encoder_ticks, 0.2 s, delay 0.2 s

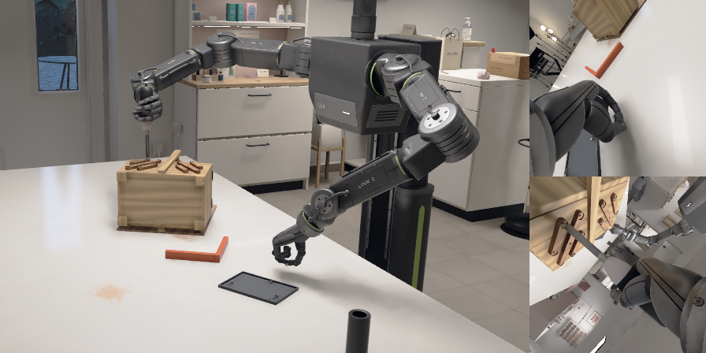R joints 98 63 -118 81 4 57 -17, 584 -250 292, 78 60 -17, -62 77 -16, 0, tips 13 38 102, 17 47 104, 5 28 97, -11 39 103, -24 40 91. L joints 62 70 -108 114 53 -18 9, 385 226 16, 0 0 -100, -61 79 0, 0, tips 15 -34 89, 16 -45 91, 5 -37 53, -8 -36 47, -18 -35 43. Torso joints 740. Base. Camera 1152 1484 622, -47 -84 -26, -88 48 4
3162,2767,704,2971,2094,2693,1855,0,13,38,102,17,47,104,5,28,97,-11,39,103,-24,40,91,2758,2841,814,3343,2646,1838,2145,0,15,-34,89,16,-45,91,5,-37,53,-8,-36,47,-18,-35,43,740,0,0,2048

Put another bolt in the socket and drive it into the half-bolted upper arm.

3171,2769,702,2975,2089,2692,1866,0,10,50,97,17,38,101,5,26,96,-11,39,103,-24,39,91,2893,2811,684,3291,3203,1824,1473,0,16,-39,87,16,-41,89,5,-37,53,-9,-35,47,-18,-35,43,737,0,0,2048
